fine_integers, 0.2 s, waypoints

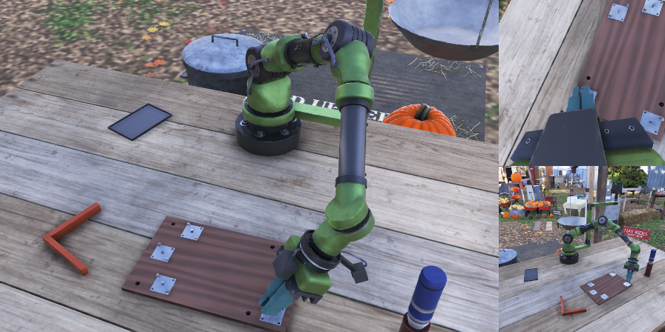R 512 185 806, 30 -45 -84, -83 -55 0, 6. Camera 966 331 1502, -72 -29 -64, -36 93 -1
51189,18475,80613,24551,-13139,7131,647

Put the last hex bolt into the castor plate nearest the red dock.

51899,19869,79883,24478,-12723,7780,706
